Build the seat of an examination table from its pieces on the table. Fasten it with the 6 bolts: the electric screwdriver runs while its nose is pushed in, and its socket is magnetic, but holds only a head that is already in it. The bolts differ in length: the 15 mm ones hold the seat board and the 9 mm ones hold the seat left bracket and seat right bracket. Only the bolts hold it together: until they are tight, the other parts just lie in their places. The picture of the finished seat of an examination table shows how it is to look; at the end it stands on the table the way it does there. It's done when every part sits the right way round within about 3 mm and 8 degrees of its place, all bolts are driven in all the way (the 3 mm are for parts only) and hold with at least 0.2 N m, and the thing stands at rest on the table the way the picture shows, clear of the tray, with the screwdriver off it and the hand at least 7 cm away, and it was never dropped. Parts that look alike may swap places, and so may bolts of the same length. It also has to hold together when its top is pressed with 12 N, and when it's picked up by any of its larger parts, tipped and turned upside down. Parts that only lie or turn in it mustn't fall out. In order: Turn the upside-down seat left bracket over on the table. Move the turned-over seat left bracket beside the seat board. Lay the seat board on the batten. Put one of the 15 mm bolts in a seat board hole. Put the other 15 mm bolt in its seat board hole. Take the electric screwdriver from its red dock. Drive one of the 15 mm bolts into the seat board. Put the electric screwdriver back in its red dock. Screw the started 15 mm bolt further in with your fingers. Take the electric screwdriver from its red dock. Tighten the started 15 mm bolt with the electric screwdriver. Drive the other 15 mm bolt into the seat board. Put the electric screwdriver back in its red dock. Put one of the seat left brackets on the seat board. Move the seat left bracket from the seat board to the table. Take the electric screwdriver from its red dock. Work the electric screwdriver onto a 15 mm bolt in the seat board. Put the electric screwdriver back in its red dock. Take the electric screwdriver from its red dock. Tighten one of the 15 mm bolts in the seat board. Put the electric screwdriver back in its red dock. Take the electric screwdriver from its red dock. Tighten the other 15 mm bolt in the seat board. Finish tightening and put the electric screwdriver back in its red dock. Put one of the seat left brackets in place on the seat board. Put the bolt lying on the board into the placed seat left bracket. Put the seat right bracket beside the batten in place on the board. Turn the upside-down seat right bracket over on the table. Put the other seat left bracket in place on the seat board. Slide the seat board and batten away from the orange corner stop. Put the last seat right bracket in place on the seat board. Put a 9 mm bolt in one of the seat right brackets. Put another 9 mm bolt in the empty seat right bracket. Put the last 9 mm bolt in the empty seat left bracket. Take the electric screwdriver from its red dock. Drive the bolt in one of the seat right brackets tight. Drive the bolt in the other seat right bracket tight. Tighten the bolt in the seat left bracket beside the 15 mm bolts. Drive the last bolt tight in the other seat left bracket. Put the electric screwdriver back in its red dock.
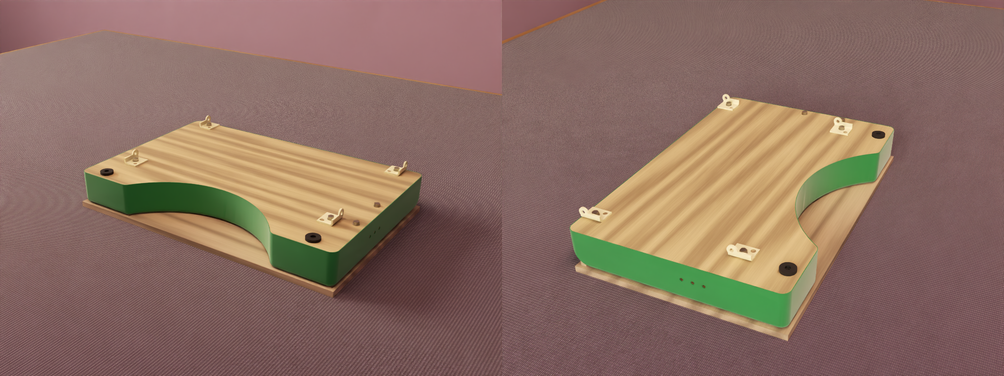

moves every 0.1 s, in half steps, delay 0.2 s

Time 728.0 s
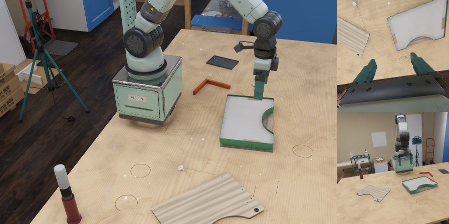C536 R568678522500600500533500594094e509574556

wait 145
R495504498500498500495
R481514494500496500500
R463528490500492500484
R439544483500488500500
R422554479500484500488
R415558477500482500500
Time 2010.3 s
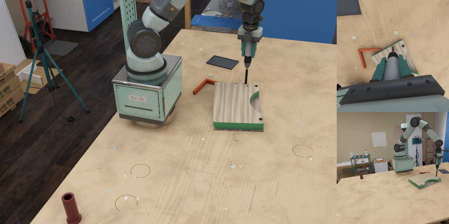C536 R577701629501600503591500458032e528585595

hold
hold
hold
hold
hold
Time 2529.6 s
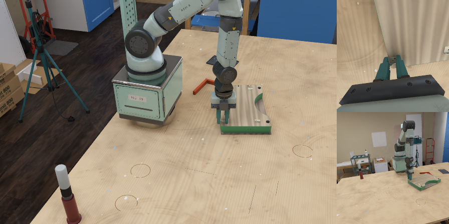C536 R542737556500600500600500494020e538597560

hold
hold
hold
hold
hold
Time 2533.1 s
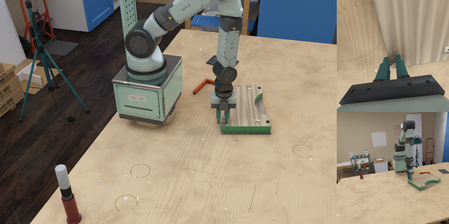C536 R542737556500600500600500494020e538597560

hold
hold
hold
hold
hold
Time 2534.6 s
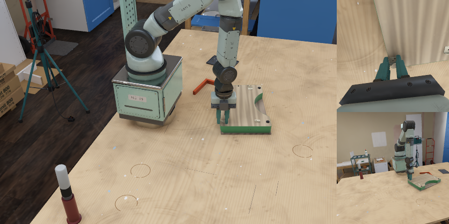C536 R542737556500600500600500494020e538597560

hold
hold
hold
hold
hold
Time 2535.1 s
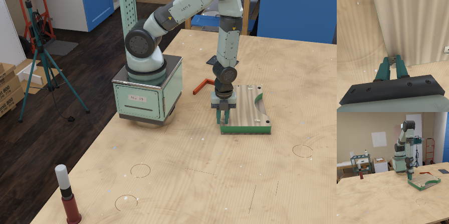C536 R542737556500600500600500494020e538597560

hold
hold
hold
hold
hold
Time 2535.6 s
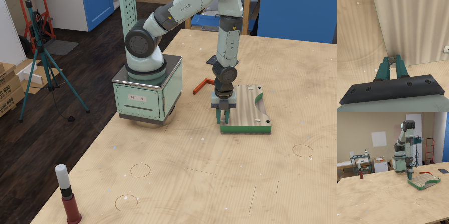C536 R542737556500600500600500494020e538597560

hold
hold
hold
hold
hold
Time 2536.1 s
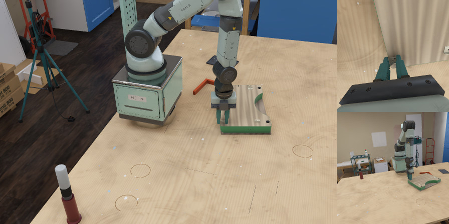C536 R542737556500600500600500494020e538597560

hold
hold
hold
hold
hold
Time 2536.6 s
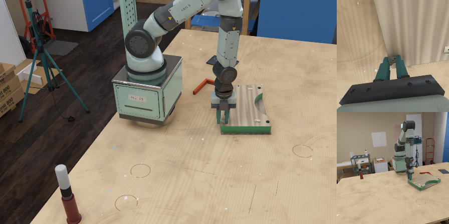C536 R542737556500600500600500494020e538597560

hold
hold
hold
hold
R500502500500500500515
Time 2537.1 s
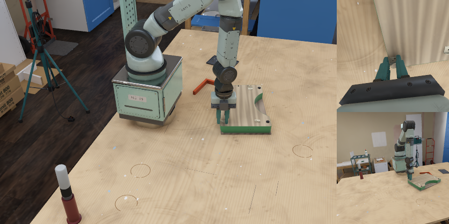C536 R542737556500600500600500494020e538597560

R500502500500500500506
hold
hold
hold
hold
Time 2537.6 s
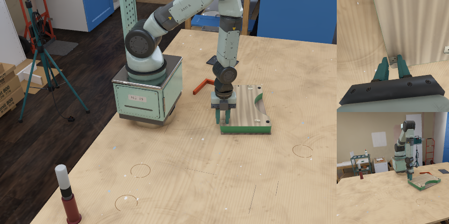C536 R542737556500600500600500494026e538597560

R501494502500498500500
R499474504500496500500
R500460519500482500505
R503460545500460500500
R505470568500440500504
R504484577502432499500
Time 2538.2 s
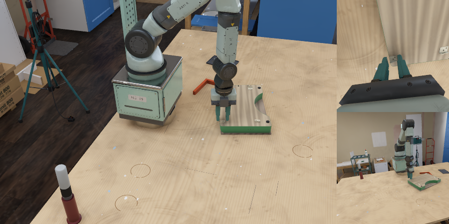C536 R542731559500600500600500503026e534591563

R502496578503430501500
R503500582501428502500
R505500585500426500503
R505500585502428499500
R505500585502428499504e499502545
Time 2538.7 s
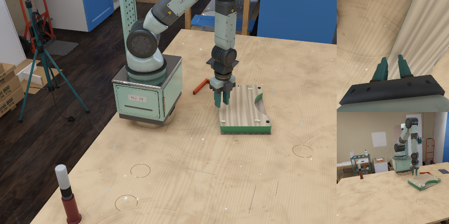C536 R543728579499600501580500560030e534589580

R506500583500430500500
R508500582500428500500
R506500585502426499500
R506500583502428499503
R506500585502428499500
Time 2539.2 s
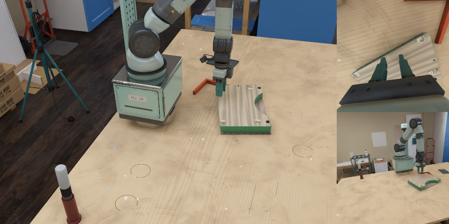C536 R544728601499600501527500596034e535590588

R505502581503430501500
R504500583503430501500
R503500582502430499503
R504498583502426499500
R505498581502428499500
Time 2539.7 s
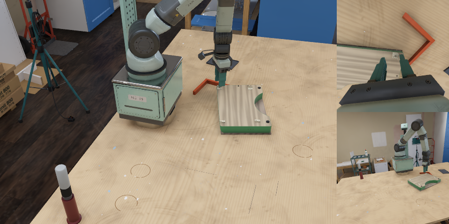C536 R546728623498600502464498593040e539596590

R505500581502428499500
R505500581502428499504
R505500581502426499500
R504500579502428499500e523546522
R504502583502426499500
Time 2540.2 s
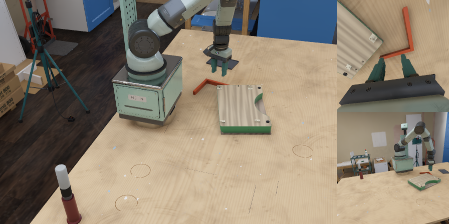C536 R547728643498600502415497553044e545605594

R506502583502428499503
R507502580502428499500
R507500580502428499500
R506498585502426499500
R504498583502428499500e506552542
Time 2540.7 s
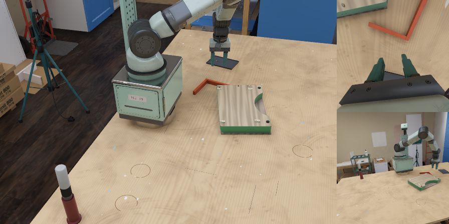C536 R548729664497600501401497490047e549617603

R504500583504428499500
R504502583504428499500
R503500586502426499500
R504498583502428499500
R505500585504428501500
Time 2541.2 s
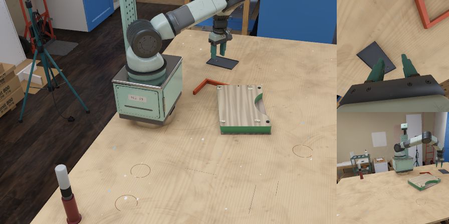C536 R550728686497600501426498432047e549630616

R505502581504430501500
R503504569502438499500
R502510552502452499500e479542543
R501522532502470499500
R502524512502488499500
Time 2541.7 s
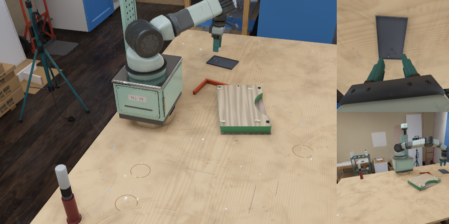C536 R551729705496600500477499403047e544642630

R501514504
hold
hold
hold
hold
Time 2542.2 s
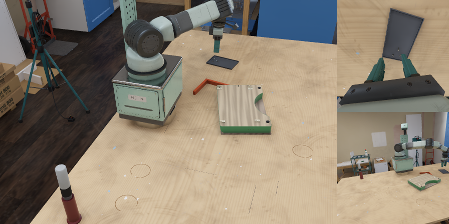C536 R551732708496600501486500401047e543646632

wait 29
R500508500500500500484
R501522502
R501538502500502500463
R499548503
R498548501500502500500
R499538503
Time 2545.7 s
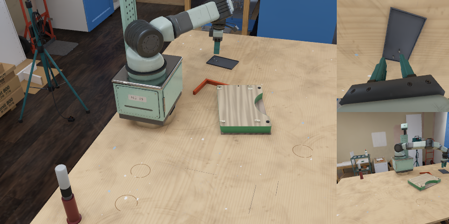C536 R551738708496600501485500401023e542650633

R500526500
R500516500
R499512498
R500508500
R500506500
